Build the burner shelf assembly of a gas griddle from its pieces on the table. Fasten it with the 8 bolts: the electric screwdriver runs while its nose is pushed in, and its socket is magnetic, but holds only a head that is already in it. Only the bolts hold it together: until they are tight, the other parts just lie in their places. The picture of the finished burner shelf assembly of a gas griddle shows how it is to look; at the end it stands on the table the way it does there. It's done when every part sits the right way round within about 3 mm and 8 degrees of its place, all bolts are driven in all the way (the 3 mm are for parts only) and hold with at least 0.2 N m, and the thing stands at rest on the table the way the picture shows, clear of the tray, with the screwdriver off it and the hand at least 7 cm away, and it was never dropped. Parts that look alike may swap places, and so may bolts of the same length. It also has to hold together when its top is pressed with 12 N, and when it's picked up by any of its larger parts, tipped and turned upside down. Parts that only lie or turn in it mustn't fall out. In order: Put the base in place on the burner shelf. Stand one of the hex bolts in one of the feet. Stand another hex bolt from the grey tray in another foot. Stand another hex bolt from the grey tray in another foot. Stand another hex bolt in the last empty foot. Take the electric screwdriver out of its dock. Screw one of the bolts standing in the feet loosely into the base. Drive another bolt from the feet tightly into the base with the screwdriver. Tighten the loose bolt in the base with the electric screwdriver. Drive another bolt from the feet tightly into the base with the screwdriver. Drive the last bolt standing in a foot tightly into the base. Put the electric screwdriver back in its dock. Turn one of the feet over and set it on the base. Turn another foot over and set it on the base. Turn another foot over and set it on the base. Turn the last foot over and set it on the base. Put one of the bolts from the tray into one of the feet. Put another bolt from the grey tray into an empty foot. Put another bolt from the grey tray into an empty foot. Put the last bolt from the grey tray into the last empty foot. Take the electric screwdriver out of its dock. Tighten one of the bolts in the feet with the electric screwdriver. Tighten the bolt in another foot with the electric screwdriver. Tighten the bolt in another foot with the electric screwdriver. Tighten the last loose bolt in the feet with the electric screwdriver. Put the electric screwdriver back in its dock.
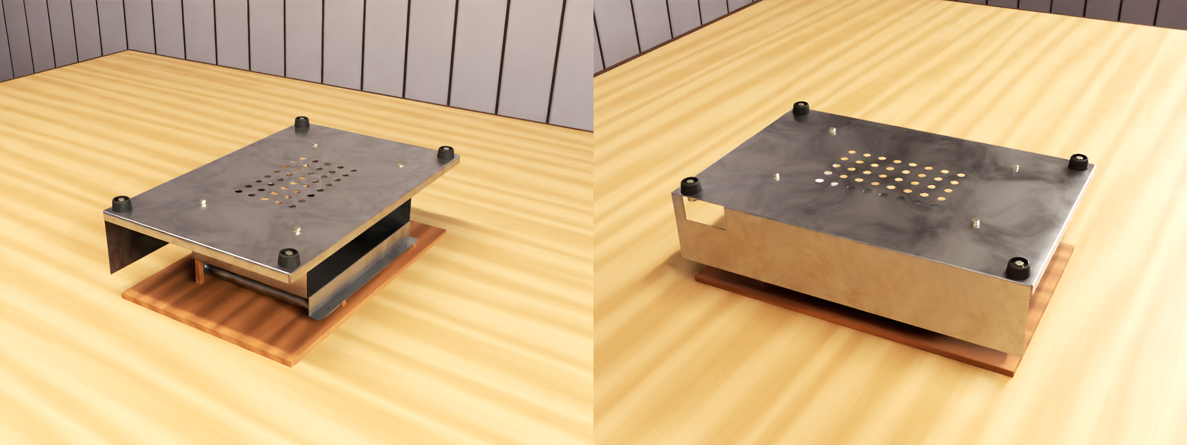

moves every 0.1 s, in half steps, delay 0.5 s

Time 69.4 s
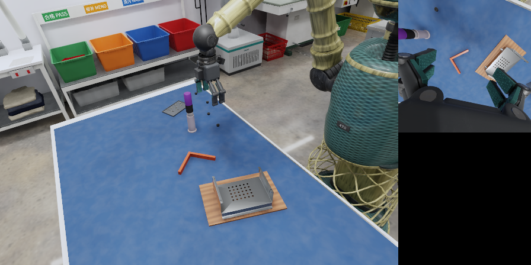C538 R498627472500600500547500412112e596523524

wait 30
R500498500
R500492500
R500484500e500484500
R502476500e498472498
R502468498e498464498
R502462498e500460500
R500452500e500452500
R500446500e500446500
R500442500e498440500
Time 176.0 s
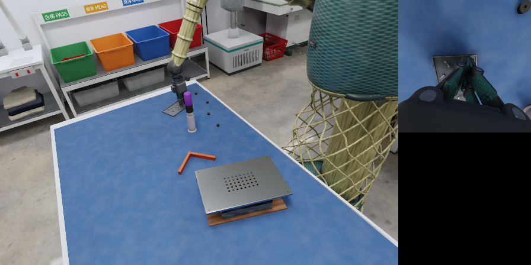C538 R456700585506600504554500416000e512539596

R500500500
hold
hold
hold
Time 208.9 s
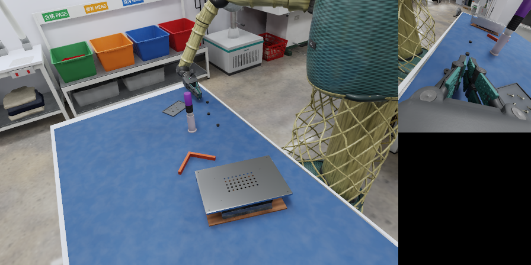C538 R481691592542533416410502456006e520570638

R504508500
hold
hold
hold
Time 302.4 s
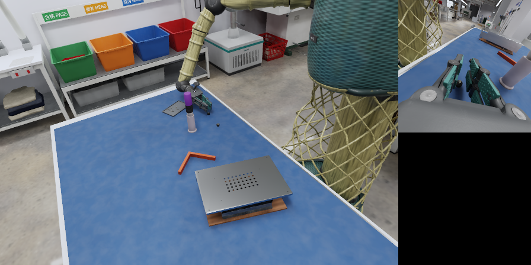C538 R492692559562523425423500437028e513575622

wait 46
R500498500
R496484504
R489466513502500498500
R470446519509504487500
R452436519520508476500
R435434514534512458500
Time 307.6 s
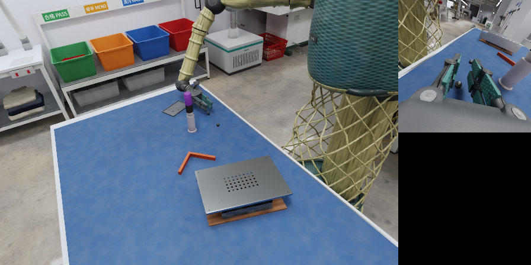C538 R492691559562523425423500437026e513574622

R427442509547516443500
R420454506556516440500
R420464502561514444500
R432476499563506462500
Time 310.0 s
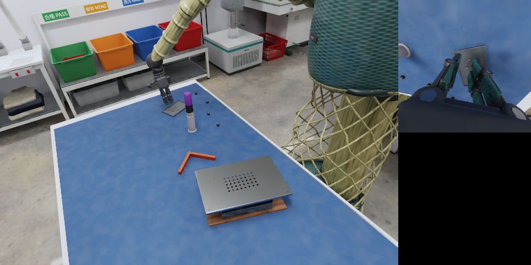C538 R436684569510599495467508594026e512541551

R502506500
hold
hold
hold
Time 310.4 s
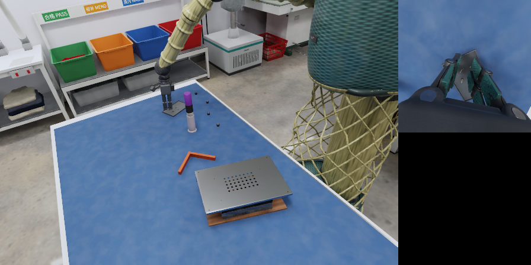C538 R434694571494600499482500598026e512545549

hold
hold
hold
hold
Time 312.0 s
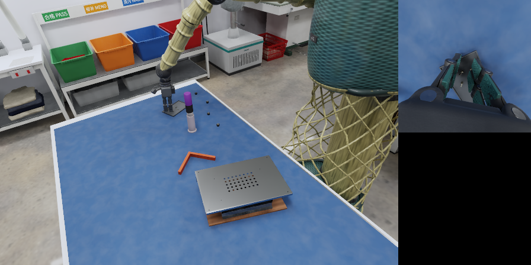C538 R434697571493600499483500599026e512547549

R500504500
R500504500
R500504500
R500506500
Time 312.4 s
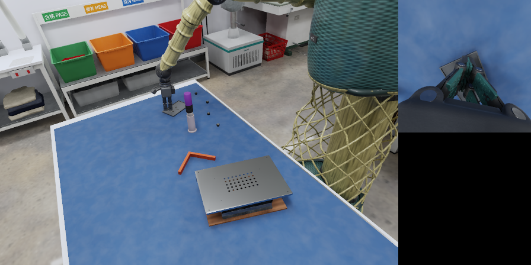C538 R434698571493600499483500599000e512548549

R500506500
R502504500
R500500500
hold
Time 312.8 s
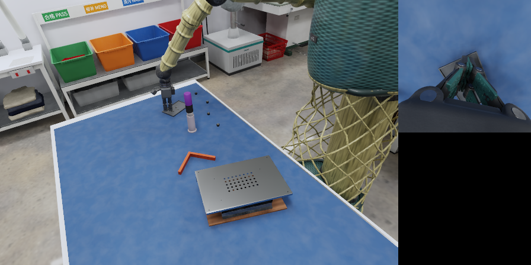C538 R434699571493600499483500599000e512548549

hold
R502500500
hold
hold
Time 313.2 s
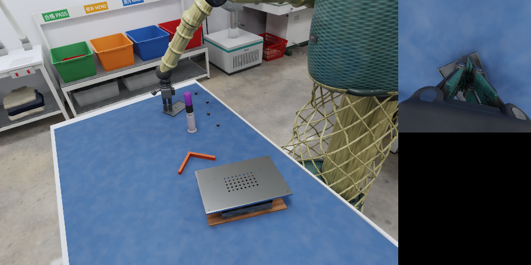C538 R434700571493600499483500599000e511549549

hold
hold
hold
hold
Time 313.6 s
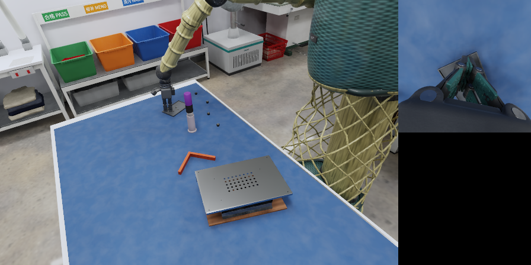C538 R434700571493600499483500599000e511549549

hold
R500502498
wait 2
R502502500
R504502498
R506502497
R508502495
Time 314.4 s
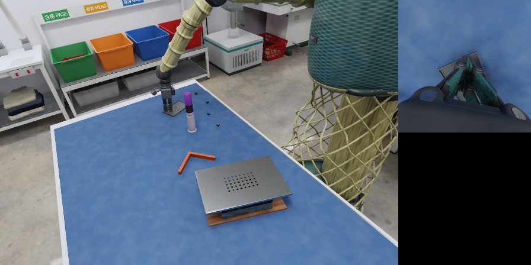C538 R434700571493600499483500599000e511549549

R509502493
R509502493
R510502495
R510502495
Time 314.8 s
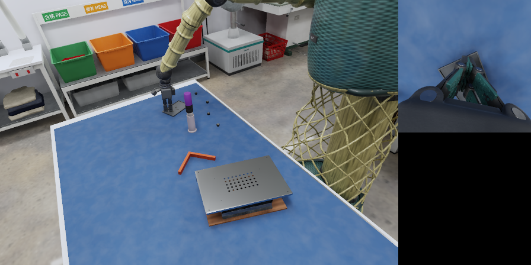C538 R434700570493600499483500599000e512549549

R510502495
R511502493
hold
R504502498
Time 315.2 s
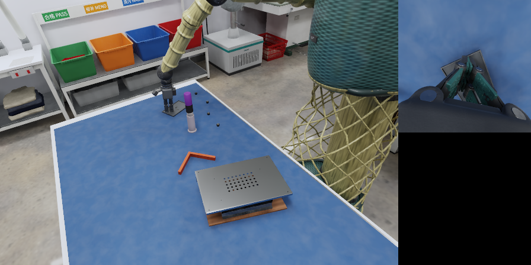C538 R436699569493600499483500599000e512548549

hold
hold
hold
hold
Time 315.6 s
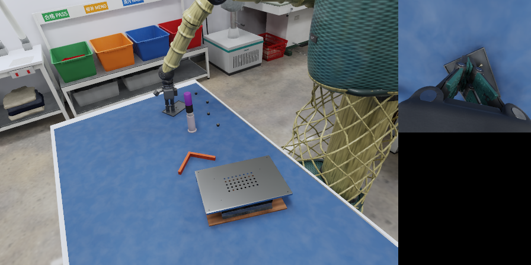C538 R438700568493600499483500599000e512547548

hold
hold
hold
hold
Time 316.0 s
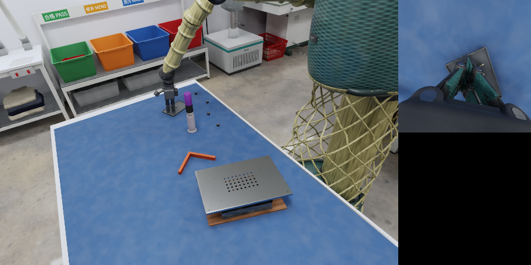C538 R438700568493600499483500599000e512547547

hold
hold
hold
hold
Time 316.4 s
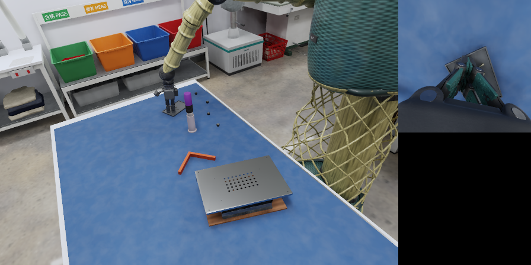C538 R438700568493600499483500599000e512547547

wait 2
R500498500
R500494500
R500492500
R500490500
R500490500
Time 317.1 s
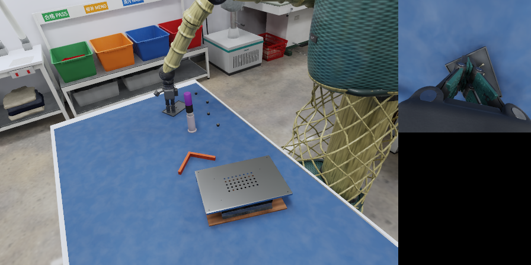C538 R438700568493600499483500599000e512547547

R498492500500500500526
R498496500500510500500
R500498502500524502500
R501498506501534506500
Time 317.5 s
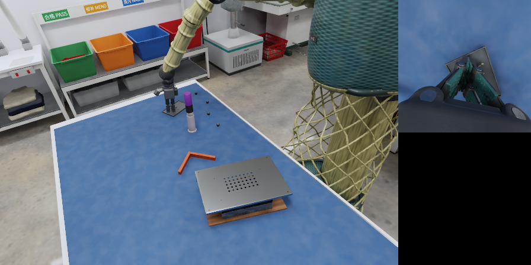C538 R438699568493600499483500599000e513546547

R501496506501540506500
R500498502500532504500
R498500500500522504500
R498498500500512502500
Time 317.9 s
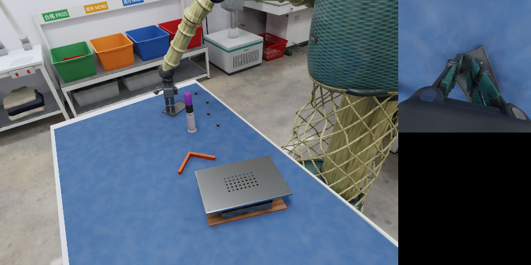C538 R438698568493600499491500600025e513545546

hold
hold
R500500500500500502500
hold
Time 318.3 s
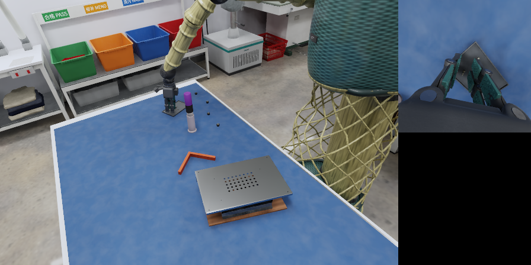C538 R438697569489599502513500599026e514545542

hold
hold
hold
hold
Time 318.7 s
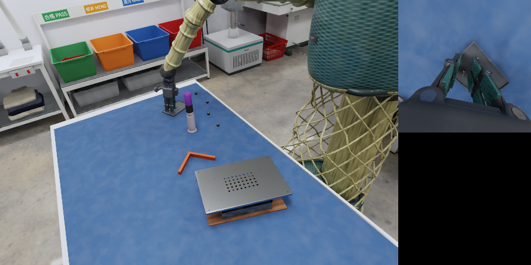C538 R438697569489599502517500599026e514545541

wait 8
R500500500500500500487
R498502502500502500500
R494504505
R494506505500502500500
R496506504
R498506502500502500500
R500506502
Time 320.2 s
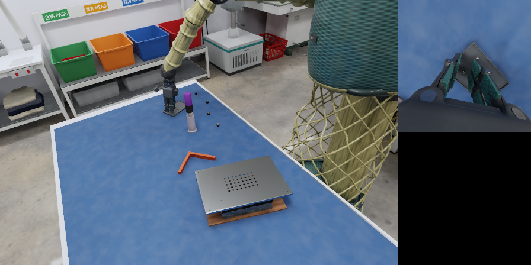C538 R438697569488599502517500599024e514545542

R500506500
R500506500
R500506500
R500506500
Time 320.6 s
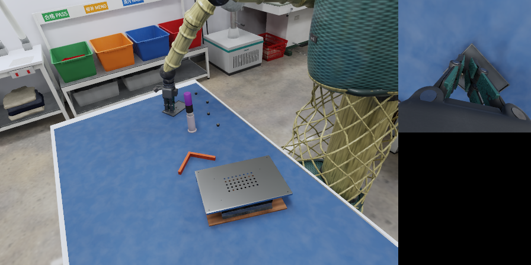C538 R437698570488599502518500598013e514547542

R500506500
R500500500
hold
hold
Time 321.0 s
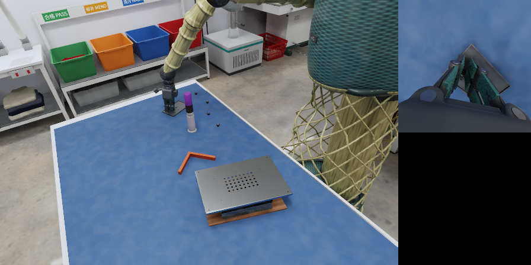C538 R437700570488599502519500598013e514549542

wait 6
R500498500
R502498500500500500496
R502498500
hold
R500500500
R500502500500500500492
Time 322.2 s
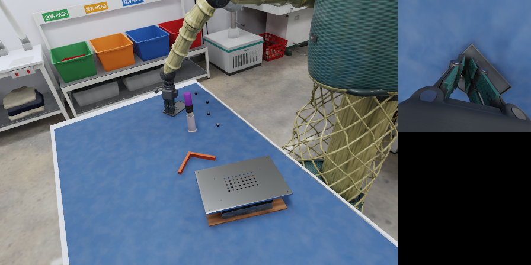C538 R437700570488599502519500598013e513549542

R500502500
R500502500
hold
hold
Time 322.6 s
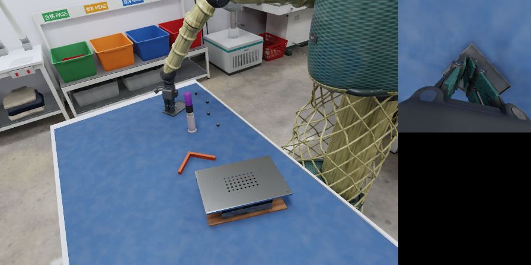C538 R437700570488599502519500598008e514549542

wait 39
R500488500
R500468500
R500448496501484494500
R503436494504458482500
R503440492503440474500
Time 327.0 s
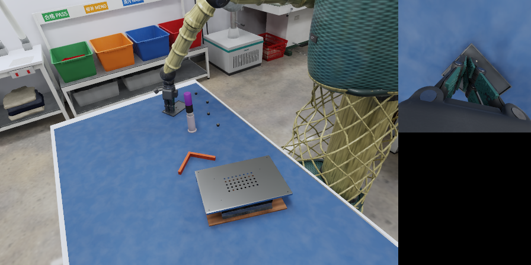C538 R437700570489599502519500598006e513549542

R505458491501430470500
R509470493497424468500
R516474494493422467500
R520476496489422467500
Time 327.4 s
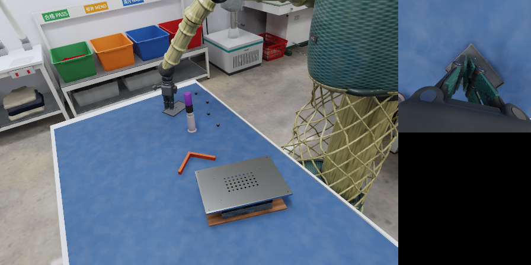C538 R437692570491600502510499600006e514544542

R526478499487422467500
R531480505483424468500
R535482509479424468500
R538484514477424470500
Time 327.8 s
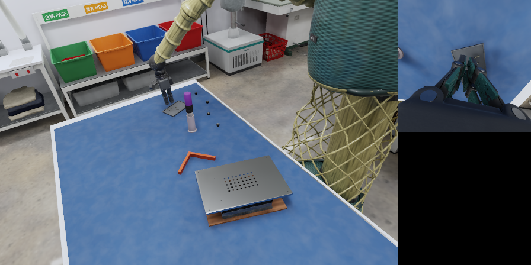C538 R438683568512599503457503590006e514541544

R540486516475422468500
R542488518473424469500
R542492520471426467500
R543494526471428467500
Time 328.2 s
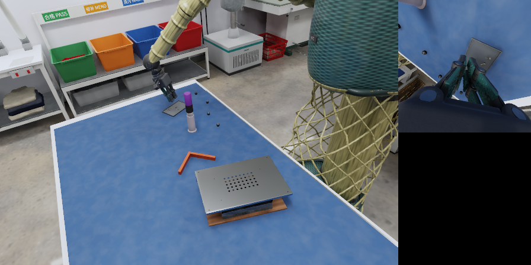C538 R444679569533594505418526551006e512542551

R543494528471428467500
R541496530468428465500
R537500529468430463500
R535504529470430461500
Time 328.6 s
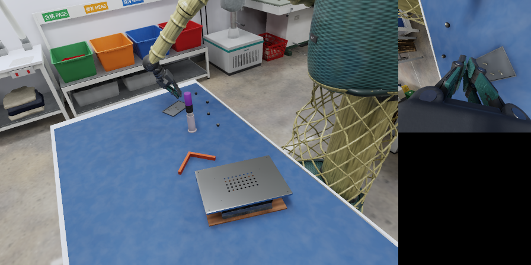C538 R453676572550586511414550492006e511542558

R531508531470432461500
R527510531470434459500
R525510532472436457500
R523514530473438452500
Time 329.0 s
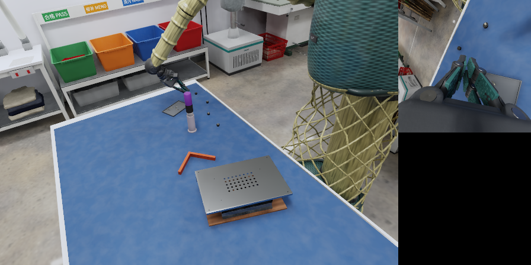C538 R462675579561576523448560439006e510543564

R517516528475442450500
R517522528477444448500
R519526528481448448500
R521536528486458455500
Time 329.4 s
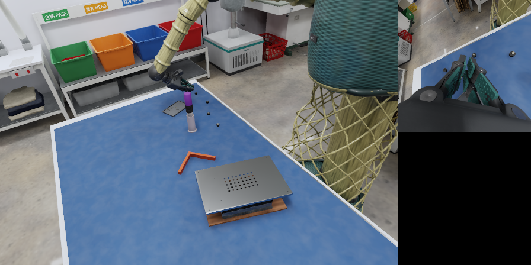C538 R469676586567563539504549413006e509548567

R520544524489470467500e498550502
R516544519494484482500
R511538513497494494500
R507524505
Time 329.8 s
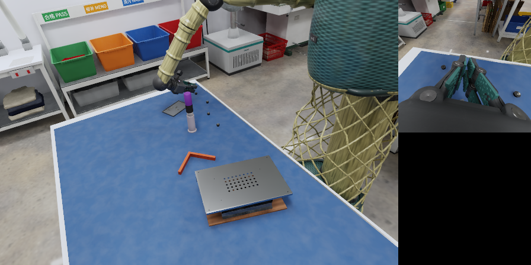C538 R473681592567547558555520419006e508557567

R502508502
hold
hold
hold
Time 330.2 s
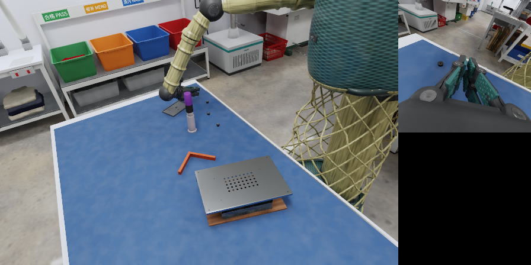C538 R477691597564537567572501431006e507570566

hold
hold
Re498500516
R502500500e496502539
R502500500e497504551
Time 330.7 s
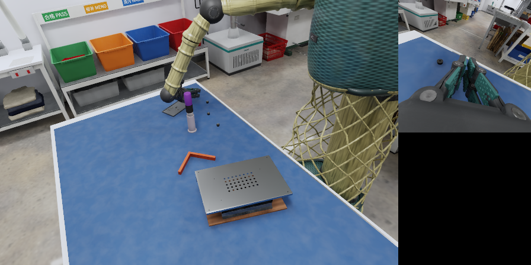C538 R477692598564538567572501431006e507570567

Re497506553
Re499512552
Re500510540
hold
hold
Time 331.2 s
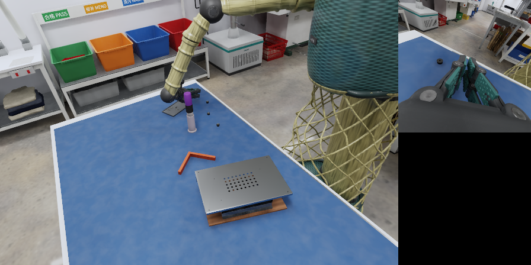C538 R477692598564538567572501431006e507570571

hold
hold
hold
hold
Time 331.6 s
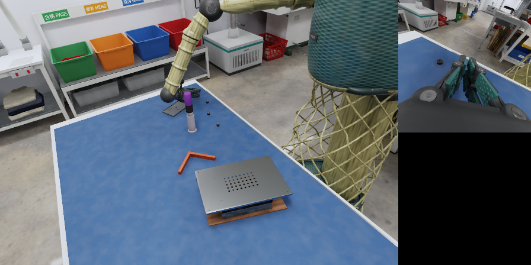C538 R477691597564538567572501431006e506572581

hold
hold
Re499498488
Re500494476
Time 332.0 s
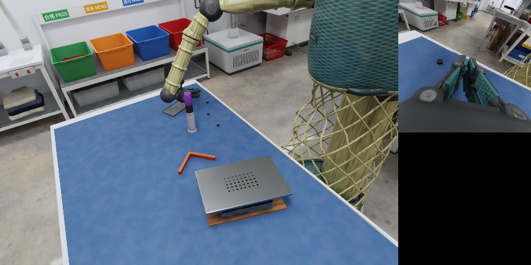C538 R477692597564538567572501431006e506572581

hold
hold
hold
hold
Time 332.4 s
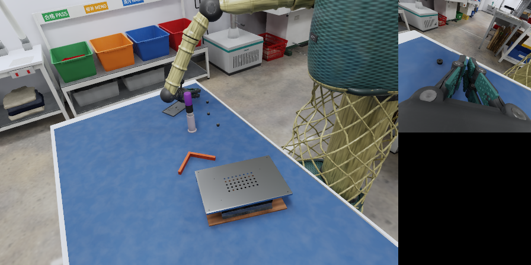C538 R477692598564538567572501431006e506572580

hold
hold
hold
hold
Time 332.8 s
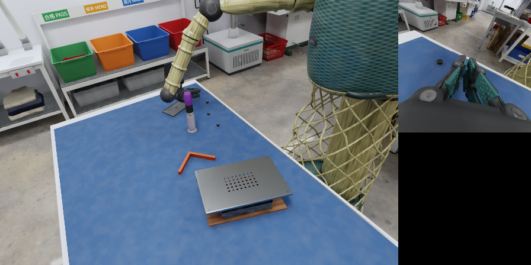C538 R477692597564538567572501431006e506571578

hold
hold
hold
hold
hold
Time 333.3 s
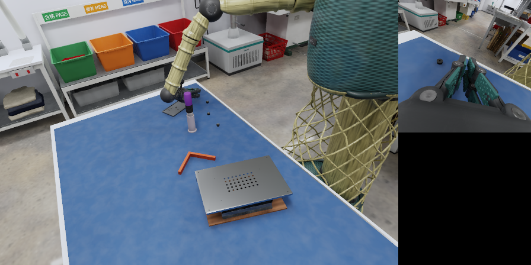C538 R477692597564538567572501431006e506571578

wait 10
R499498506
R498498518
R495500535498500502500
R493500549
R494498557
R492498557
R491500553
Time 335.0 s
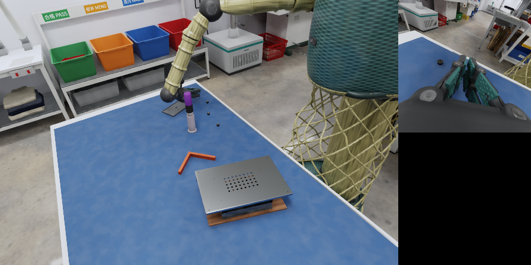C538 R477692599564538567572501431006e506571578

R494500545e501506526
R495502533
R498508518
R501512506
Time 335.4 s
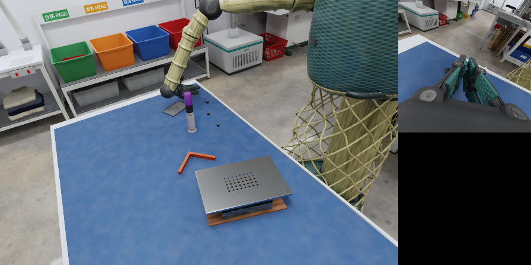C538 R475692611564539567572501430006e506571585

hold
R500500500
hold
hold
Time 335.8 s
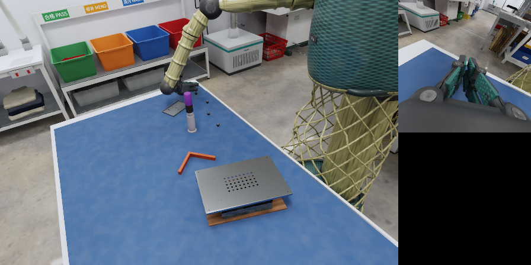C538 R474692618564539567572501430006e507571589

hold
hold
R502500498
R502504498
